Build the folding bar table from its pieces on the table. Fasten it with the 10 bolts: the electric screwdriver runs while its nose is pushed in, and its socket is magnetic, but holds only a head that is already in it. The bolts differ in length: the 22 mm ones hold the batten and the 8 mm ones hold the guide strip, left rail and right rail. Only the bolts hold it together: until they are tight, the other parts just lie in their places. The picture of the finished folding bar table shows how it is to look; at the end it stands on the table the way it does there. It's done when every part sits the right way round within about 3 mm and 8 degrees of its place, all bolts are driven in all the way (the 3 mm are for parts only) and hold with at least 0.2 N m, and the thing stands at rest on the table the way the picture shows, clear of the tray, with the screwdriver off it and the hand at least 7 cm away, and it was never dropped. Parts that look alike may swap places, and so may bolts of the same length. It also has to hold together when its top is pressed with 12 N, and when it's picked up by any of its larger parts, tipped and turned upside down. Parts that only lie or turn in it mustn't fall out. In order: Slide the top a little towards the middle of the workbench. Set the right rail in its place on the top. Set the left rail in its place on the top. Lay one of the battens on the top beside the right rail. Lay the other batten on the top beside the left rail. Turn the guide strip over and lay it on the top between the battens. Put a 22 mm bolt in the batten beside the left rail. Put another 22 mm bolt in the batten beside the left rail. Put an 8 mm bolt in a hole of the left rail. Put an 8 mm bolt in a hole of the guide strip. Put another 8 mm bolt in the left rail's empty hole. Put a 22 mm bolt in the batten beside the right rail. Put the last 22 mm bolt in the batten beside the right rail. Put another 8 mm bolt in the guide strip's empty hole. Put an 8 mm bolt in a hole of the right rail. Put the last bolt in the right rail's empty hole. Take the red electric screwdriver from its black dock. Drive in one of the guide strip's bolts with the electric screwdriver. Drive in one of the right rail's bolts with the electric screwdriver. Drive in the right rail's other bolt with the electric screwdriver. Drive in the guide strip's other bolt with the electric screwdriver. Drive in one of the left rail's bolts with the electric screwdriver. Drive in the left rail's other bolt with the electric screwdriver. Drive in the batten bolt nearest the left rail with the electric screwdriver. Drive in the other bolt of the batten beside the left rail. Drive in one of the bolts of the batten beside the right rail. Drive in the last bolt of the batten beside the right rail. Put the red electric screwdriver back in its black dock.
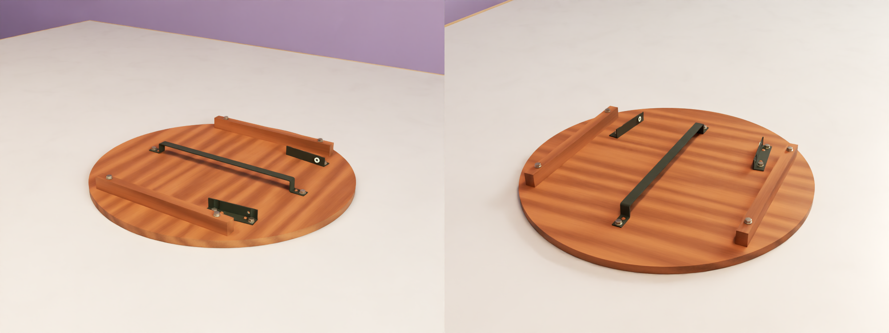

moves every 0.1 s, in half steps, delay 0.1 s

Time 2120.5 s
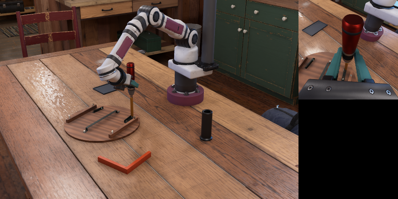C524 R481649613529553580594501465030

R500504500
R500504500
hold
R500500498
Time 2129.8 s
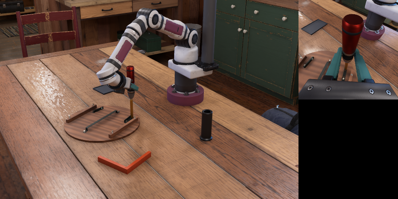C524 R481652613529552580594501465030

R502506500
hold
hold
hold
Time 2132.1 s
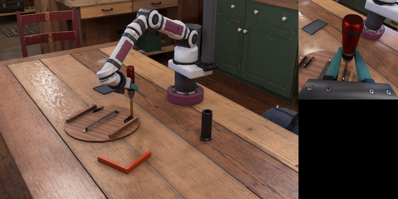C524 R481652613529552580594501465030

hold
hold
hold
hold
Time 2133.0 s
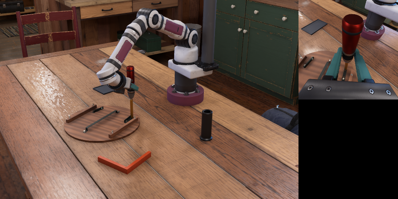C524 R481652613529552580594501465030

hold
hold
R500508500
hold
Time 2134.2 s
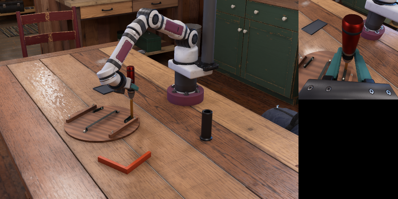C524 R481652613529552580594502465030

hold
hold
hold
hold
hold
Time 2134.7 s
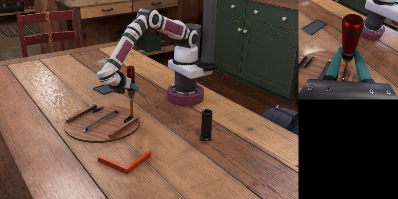C524 R481652613529552580594502465030

R500506502
R500500502
R502498502
R502500500
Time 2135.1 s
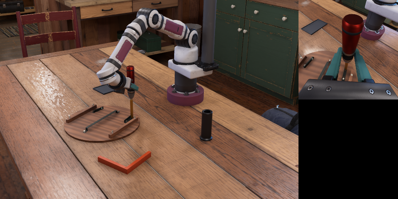C524 R481652613529552580594501465030

R500504500
R500510500
R500512500
hold
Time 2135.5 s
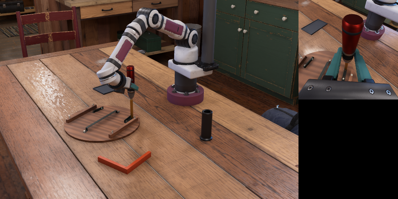C524 R481652613529552580594501465030

hold
hold
hold
hold
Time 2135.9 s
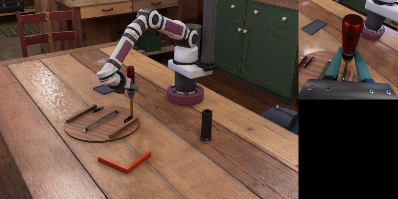C524 R481652613529552580594501465030

hold
hold
hold
hold
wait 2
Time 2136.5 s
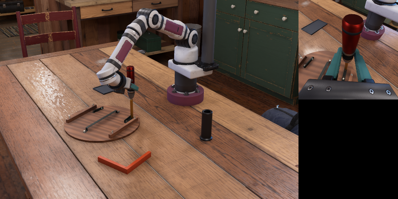C524 R481652613529552580594501465030

hold
hold
hold
hold
hold
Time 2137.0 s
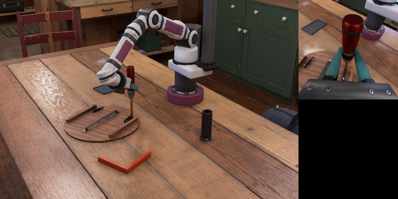C524 R481652613529552580594501465030

hold
hold
hold
hold
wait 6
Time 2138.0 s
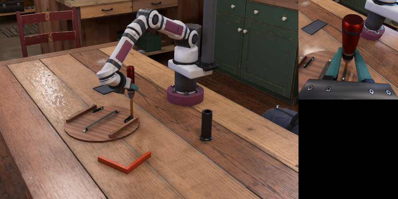C524 R481652613529552580594501465030

hold
hold
hold
hold
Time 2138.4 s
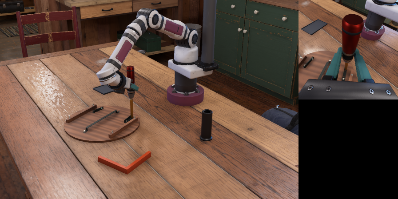C524 R481652613529552580594501465030

hold
hold
hold
hold
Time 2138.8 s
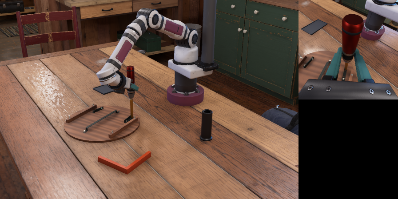C524 R481652613529552580594501465030

hold
hold
hold
hold
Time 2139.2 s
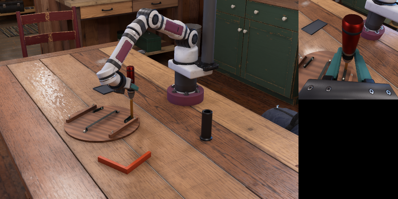C524 R481652613529552580594501465030

hold
hold
hold
hold
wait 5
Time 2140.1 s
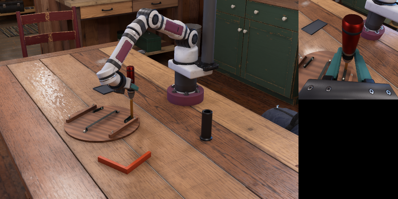C524 R481652613529552580594501465030

hold
hold
hold
hold
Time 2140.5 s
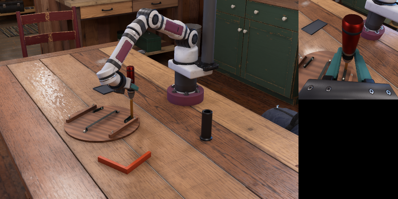C524 R481652613529552580594501465030

hold
hold
hold
hold
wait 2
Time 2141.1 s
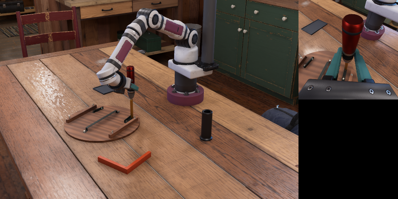C524 R481652613529552580594501465030

hold
hold
hold
hold
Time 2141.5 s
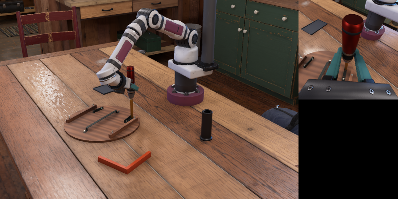C524 R481652613529552580594501465030

hold
hold
hold
hold
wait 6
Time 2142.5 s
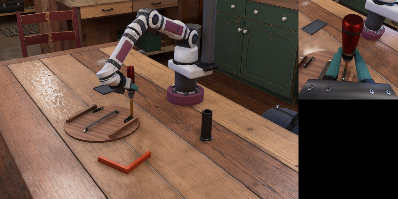C524 R481652613529552580594501465030

hold
hold
hold
hold
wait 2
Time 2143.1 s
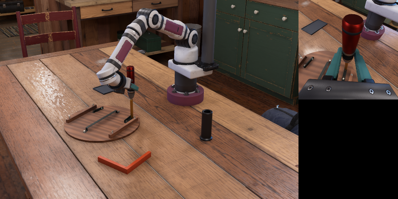C524 R481652613529552580594501465030

hold
hold
hold
hold
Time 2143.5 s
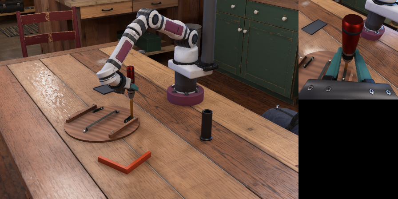C524 R481652613529552580594501465030

hold
hold
hold
hold
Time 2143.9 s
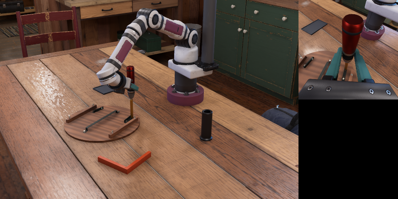C524 R481652613529552580594501465030

hold
hold
hold
hold
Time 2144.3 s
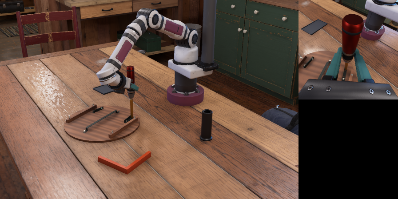C524 R481652613529552580594501465030

hold
hold
hold
hold
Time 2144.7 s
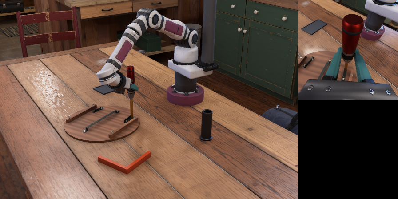C524 R481652613529552580594501465030

hold
hold
hold
hold
hold
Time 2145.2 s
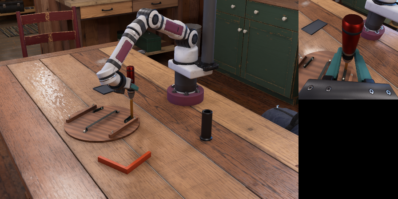C524 R481652613529552580594501465030

hold
hold
hold
hold
hold
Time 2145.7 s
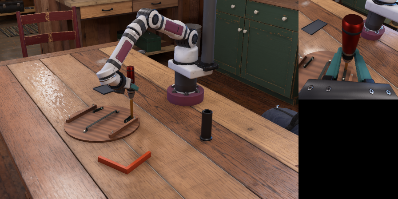C524 R481652613529552580594501465030

hold
hold
hold
hold
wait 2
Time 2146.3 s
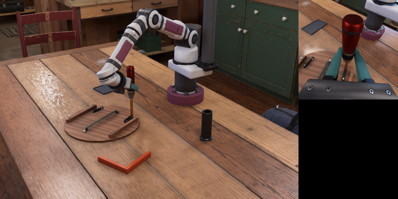C524 R481652613529552580594501465030

hold
hold
hold
hold
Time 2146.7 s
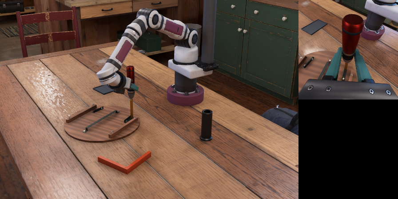C524 R481652613529552580594501465030

hold
hold
hold
hold
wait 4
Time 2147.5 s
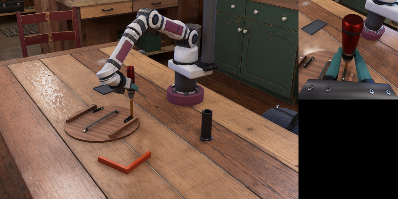C524 R481652613529552580594501465030

hold
hold
hold
hold
hold
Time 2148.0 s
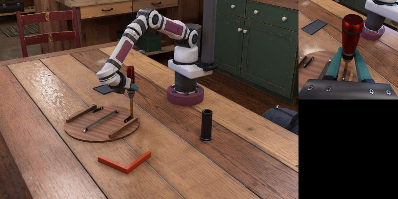C524 R481652613529552580594501465030

hold
hold
hold
hold
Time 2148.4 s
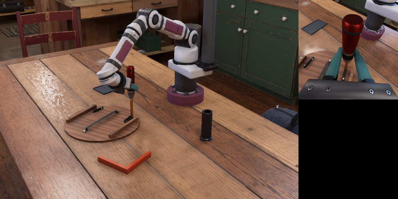C524 R481652613529552580594501465030

hold
hold
hold
hold
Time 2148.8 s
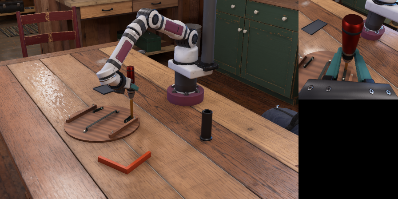C524 R481652613529552580594501465030

hold
hold
hold
hold
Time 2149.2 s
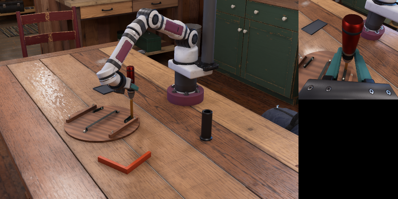C524 R481652613529552580594501465030

hold
hold
hold
hold
hold
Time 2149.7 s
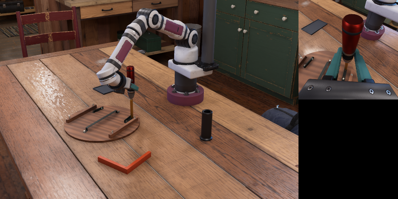C524 R481652613529552580594501465030

hold
hold
hold
hold
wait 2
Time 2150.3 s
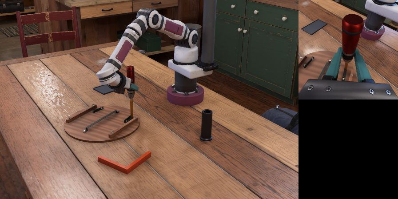C524 R481652613529552580594501465030

hold
hold
hold
hold
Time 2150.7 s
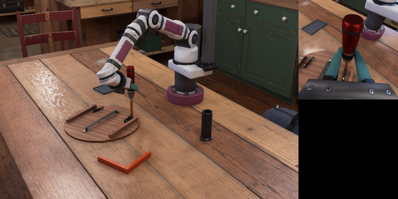C524 R481652613529552580594501465030

hold
hold
hold
hold
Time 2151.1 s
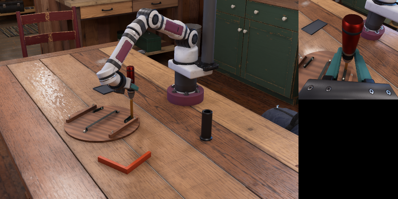C524 R481652613529552580594501465030

hold
hold
hold
hold
